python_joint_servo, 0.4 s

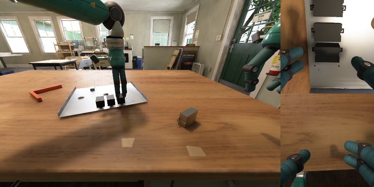R joints 74 88 -46 118 -87 90 -40, 433 -318 122, -1 0 -100, 0 -100 0, 51, tips 0 -34 146, 12 33 146, -12 33 146. L joints 108 44 -85 81 -87 79 78, 563 83 62, 0 0 -100, 95 31 0, 72, tips 0 45 145, 12 -44 147, -12 -44 147. Torso joints 407. Base. Head 0 24. Camera 191 0 210, 91 0 -41, 0 -100 0
right.servo_j([1.291, 1.534, -0.802, 2.067, -1.514, 1.566, -0.698])
right.gripper.move(0.051)
right.move_thumb(0.000, -0.034, 0.146)
right.move_index(0.012, 0.033, 0.146)
right.move_middle(-0.012, 0.033, 0.146)
left.servo_j([1.883, 0.772, -1.477, 1.415, -1.516, 1.374, 1.360])
left.gripper.move(0.072)
left.move_thumb(0.000, 0.045, 0.145)
left.move_index(0.012, -0.044, 0.147)
left.move_middle(-0.012, -0.044, 0.147)
torso.move(0.407)
base.move(0.000, 0.000, 0.000)
head.move(0.000, 0.420)

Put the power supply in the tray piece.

right.move_thumb(0.000, -0.035, 0.146)
right.move_index(0.012, 0.033, 0.147)
right.move_middle(-0.012, 0.033, 0.147)
left.servo_j([1.899, 0.780, -1.468, 1.423, -1.503, 1.394, 1.362])
left.gripper.move(0.080)
left.move_thumb(0.000, 0.049, 0.145)
left.move_index(0.012, -0.047, 0.147)
left.move_middle(-0.012, -0.048, 0.147)
head.move(0.000, 0.422)
